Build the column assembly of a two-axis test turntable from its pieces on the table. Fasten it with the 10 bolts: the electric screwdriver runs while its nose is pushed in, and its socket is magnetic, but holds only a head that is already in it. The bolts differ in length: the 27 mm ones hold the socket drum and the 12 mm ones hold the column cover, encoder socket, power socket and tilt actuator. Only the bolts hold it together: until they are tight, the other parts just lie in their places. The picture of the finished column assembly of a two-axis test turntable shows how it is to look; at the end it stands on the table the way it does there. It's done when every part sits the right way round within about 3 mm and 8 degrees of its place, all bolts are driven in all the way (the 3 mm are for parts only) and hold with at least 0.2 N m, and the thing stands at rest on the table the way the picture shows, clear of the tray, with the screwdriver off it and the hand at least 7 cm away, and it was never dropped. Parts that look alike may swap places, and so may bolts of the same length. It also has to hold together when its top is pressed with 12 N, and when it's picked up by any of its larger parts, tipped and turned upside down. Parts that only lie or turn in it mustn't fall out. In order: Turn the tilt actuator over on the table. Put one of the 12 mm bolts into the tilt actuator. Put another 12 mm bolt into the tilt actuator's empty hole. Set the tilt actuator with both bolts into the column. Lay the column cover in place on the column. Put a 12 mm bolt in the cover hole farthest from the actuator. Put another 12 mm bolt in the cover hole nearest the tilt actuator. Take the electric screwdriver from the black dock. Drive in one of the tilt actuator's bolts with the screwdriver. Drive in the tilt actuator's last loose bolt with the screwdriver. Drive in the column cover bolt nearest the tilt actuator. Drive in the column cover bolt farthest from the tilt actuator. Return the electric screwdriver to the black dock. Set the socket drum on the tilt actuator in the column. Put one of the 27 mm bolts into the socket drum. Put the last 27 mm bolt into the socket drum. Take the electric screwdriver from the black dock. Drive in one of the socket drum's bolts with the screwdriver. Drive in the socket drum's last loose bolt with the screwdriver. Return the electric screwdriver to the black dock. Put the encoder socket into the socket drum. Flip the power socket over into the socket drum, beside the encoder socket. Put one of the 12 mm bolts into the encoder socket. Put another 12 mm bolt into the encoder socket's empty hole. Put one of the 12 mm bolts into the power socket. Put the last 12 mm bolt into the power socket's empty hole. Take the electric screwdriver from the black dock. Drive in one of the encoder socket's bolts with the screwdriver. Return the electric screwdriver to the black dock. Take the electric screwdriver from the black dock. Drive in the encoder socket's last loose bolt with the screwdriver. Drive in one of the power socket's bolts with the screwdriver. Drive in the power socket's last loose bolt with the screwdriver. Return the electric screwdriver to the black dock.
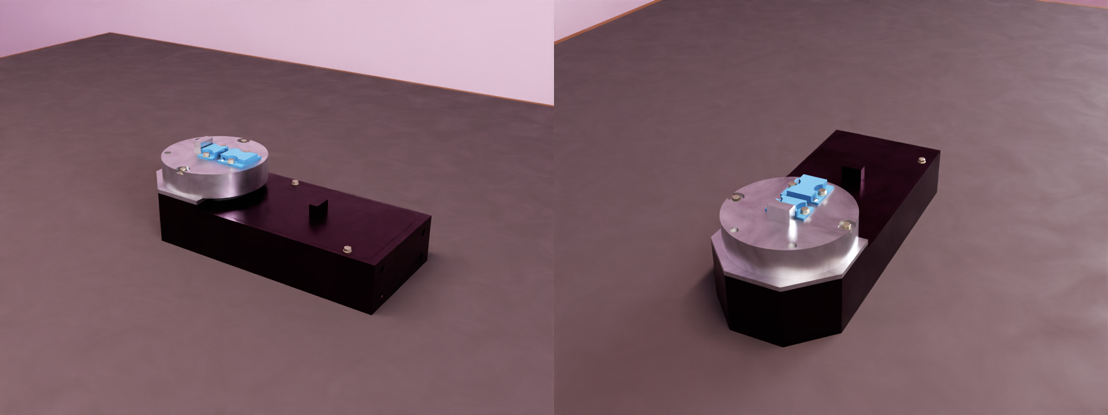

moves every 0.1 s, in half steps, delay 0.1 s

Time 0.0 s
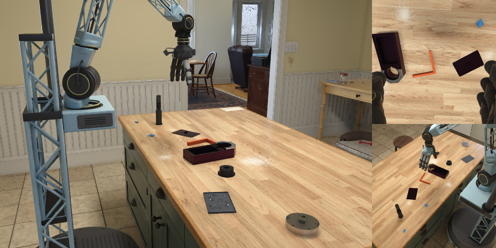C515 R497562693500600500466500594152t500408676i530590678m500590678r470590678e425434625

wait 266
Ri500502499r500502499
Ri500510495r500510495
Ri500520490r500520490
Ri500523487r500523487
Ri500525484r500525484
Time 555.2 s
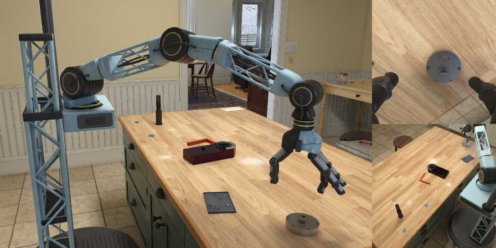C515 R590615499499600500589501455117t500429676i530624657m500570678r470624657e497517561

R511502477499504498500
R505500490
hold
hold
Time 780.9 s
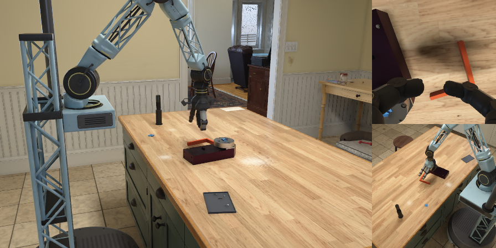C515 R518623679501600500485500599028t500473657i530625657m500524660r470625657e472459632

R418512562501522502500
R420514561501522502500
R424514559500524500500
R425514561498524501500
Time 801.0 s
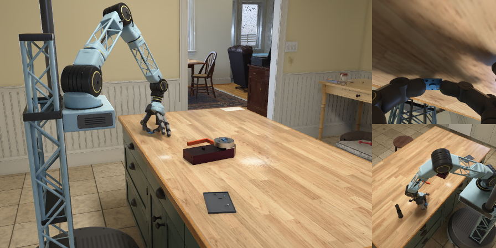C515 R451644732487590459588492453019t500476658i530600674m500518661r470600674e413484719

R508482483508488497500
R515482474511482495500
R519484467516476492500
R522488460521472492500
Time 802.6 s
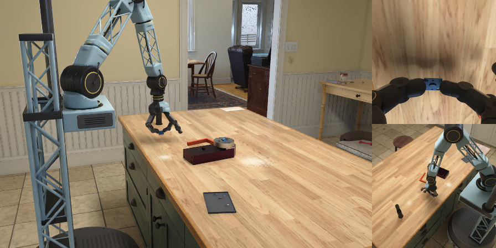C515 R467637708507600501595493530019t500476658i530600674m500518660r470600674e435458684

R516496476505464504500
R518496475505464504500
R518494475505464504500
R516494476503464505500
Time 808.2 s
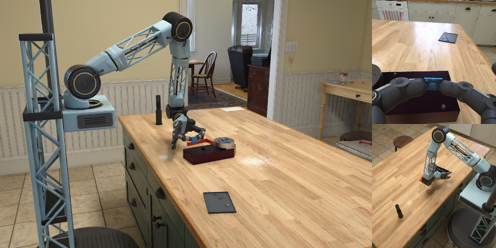C515 R511627646537526411408501462019t500476658i530600674m500518661r470600674e490498670

R508514486474488488500
R507520489479490489500
R505522492484492493500e493550546
R501522494491494496500e487536543
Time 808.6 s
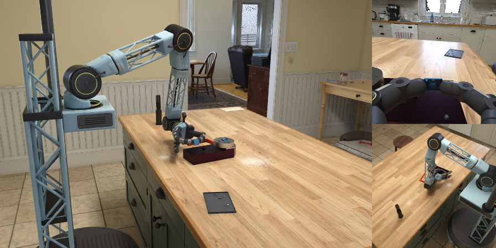C515 R513629643545507411411501455019t500476658i530600674m500518661r470600674e491511679

R499520498e486524534
R499514498
hold
hold
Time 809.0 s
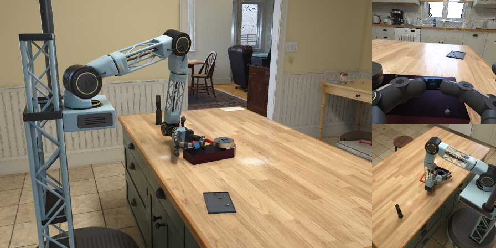C515 R513633643547503412412500453019t500476658i530600674m500518661r470600674e489516686

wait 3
R502500499
R502502499
R502506499
R500506500
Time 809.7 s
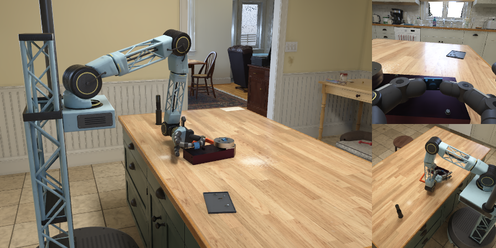C515 R513633642547504412412500453019t500476658i530600674m500518661r470600674e489516686

R500506500
R498506501
R500506500
R500506500
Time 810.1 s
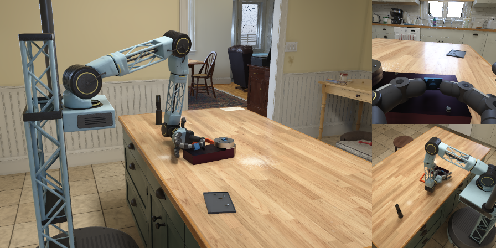C515 R513634643547504412412500453019t500476658i530600674m500518661r470600674e489518687

hold
R500498500
R500498500
hold
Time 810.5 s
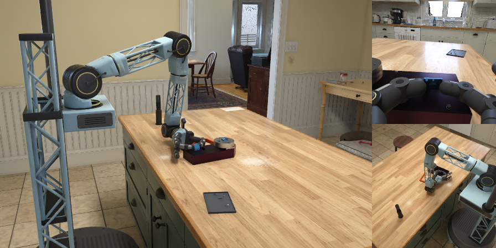C515 R513635643547504412412500453019t500476658i530600674m500518661r470600674e489518687

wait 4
Rt500503498m500496498
Rt500501500m500499500
Rt500499500m500501500
hold
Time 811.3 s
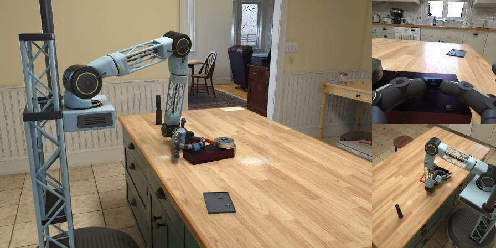C515 R513635643547504412412500453019t500476658i530600674m500519661r470600674e489518687

Rt500498500m500502500
Rt500497500i500508496m500505500r500508496
Rt500494500i500514492m500507500r500515491
Rt500491500i500516490m500510499r500516490
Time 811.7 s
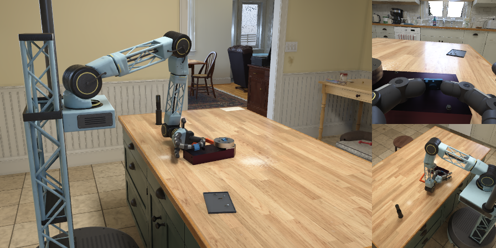C515 R513635643547504412412500453022t500475658i530601673m500521661r470601673e489518687

Rt500493500i500515489r500515489
Rt500496500i500512491r500511491
Ri500509493r500508493
Rr500505496
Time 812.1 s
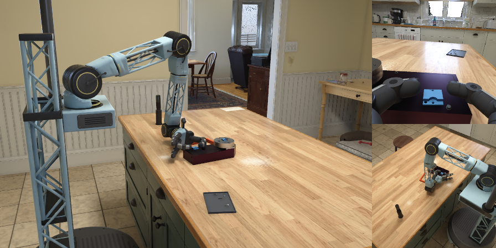C515 R513635643547504412412500453039t500467658i530619661m500530660r470619661e489518687

hold
Ri500501499
R500498500
R499492498
R499486498
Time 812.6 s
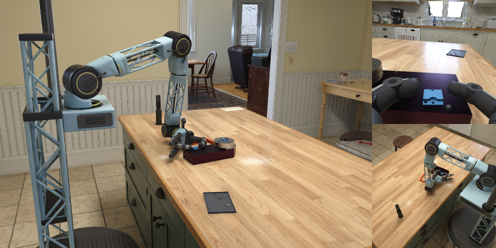C515 R513635643547504412412500453040t500467658i530624657m500530660r470625657e489518687

R499480498
R500476500
R500478500
R500482500
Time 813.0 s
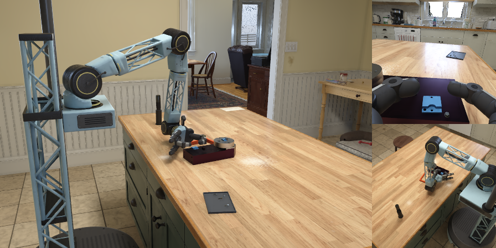C515 R513631642547504412412500453040t500467658i530624657m500530660r470625657e488514686

hold
hold
hold
hold
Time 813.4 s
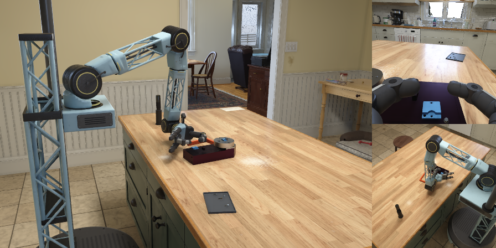C515 R513629642547504412412500453040t500467658i530624657m500530660r470625657e488512686

hold
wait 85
R500498500500502500500t500504499m500497500
R500498500503506501500t500506499m500495500
R501498502509510504500t500506500
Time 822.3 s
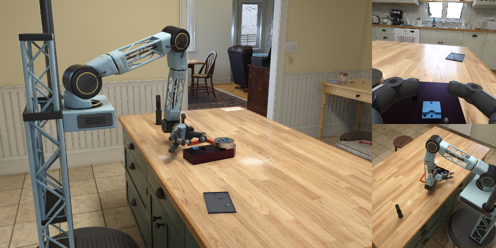C515 R513628642546504411411500454038t500468658i530624657m500529660r470625657e488512686

R502498503515514505500t500499500m500499500
R502498503519518505500t500502499i500498502m500496498r500498502
R504498502523524507500t500506497i500493506m500489495r500495505
R504496502526526508500t500510496i500493506m500484493r500493506e515456437
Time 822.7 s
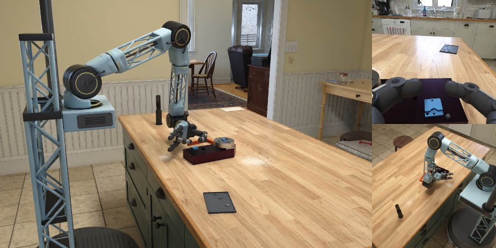C515 R513629643536515408407502464030t500471658i530624658m500525659r470624658e489507680

R504496502527528509500t500509497i500492506m500487495r500492507
R503496501526528508500t500498502i500505495m500507504r500504496
R503496501528528507500i500507494
R503498501528528504500
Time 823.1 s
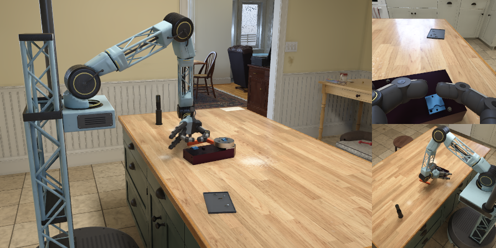C515 R513628643516534407401501483015t500478656i530619661m500516656r470619662e492498668

R502498499529528501500m500505502
R502498499531528500500
R503496501531528500500
R504496500529528498500
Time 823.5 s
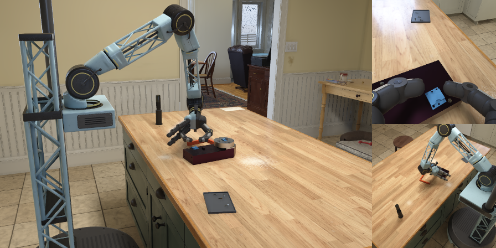C515 R513628644498553415400502504027t500474658i530625657m500524660r470624657e493490655

R504498500528528497500
R502498499530530496500
R499498498530530496500
R499498498531530493500e492468425
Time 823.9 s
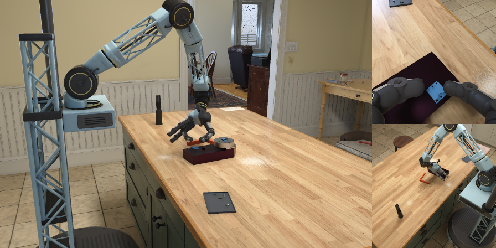C515 R513628644483570430403502525027t500474658i530625657m500524660r470624657e492483642

R499498498530530488500
R499498498529530487500
R499498498529532487500
R498498497529532487500
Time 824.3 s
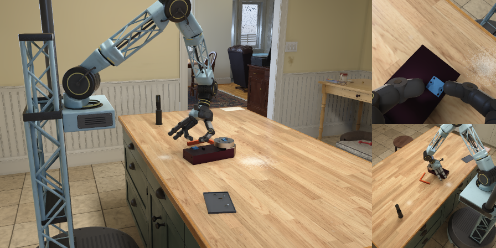C515 R513628645477584450411503545027t500474658i530625657m500524660r470624657e489476628

R498498497528532485500
R496500498526530481500
R497500499527532479500
R496500498526532477500
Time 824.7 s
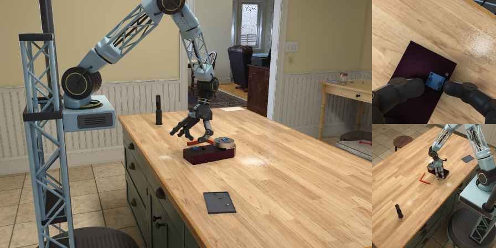C515 R513629645480594473424502565027t500474658i530625657m500524660r470624657e484469616

R493500497525532475500
R494500499523530476500
R496500500520526478500
R497500499516522483500
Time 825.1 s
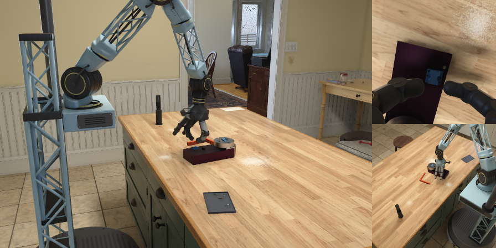C515 R512629645492599492441502581027t500474658i530625657m500524660r470624657e476461610

R497498499512516488500
R497498499507508493500
R499500498
hold
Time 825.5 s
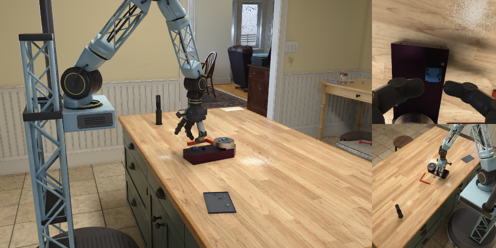C515 R512629645500600500450500586027t500474658i530625657m500524660r470624657e471458609

R500500500500500500500
hold
R500500500
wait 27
R500504500
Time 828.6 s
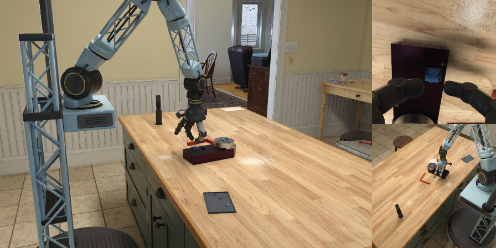C515 R512629645500600500450500586027t500474658i530625657m500524660r470624657e471458609

R502510499
R503518501
R501524502
R498526501
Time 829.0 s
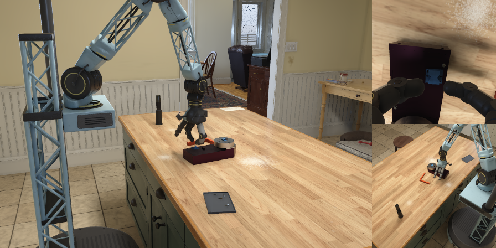C515 R512632645500600500449500586027t500474658i530625657m500524660r470624657e473459609

R498524501
R500518500
R500510500
hold
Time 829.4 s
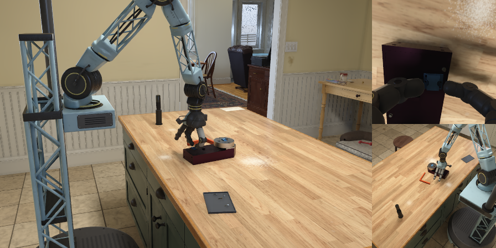C515 R512636645499600500449500586027t500474658i530625657m500524660r470624657e477462612

hold
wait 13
R500502500
hold
hold
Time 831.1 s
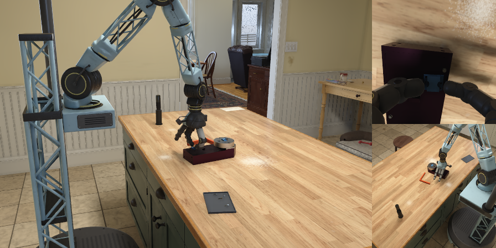C515 R512637645500600500450500586027t500474658i530625657m500524660r470624657e477462612

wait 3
Rt500503500m500499500
Rt500507500m500496500
Rm500495500
Rm500495500
